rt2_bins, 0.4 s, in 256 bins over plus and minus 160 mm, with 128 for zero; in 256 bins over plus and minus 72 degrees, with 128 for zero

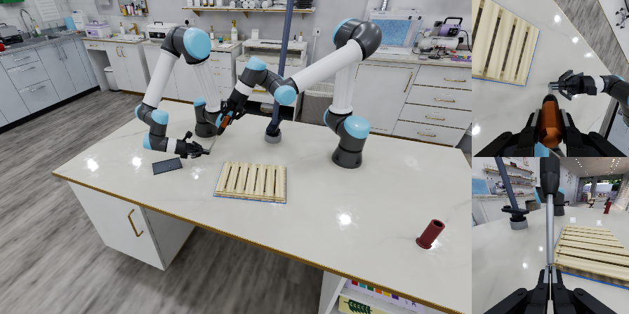R 365 -256 89, -47 82 -32, 87 49 0, 2. L 305 -153 263, 27 -42 -87, 43 -75 50, 29. Camera 1223 292 805, -73 -32 -60, -39 92 -3

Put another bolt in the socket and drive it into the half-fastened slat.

0 127 129 130 119 123 128 253 128 128 128 128 128 128 225
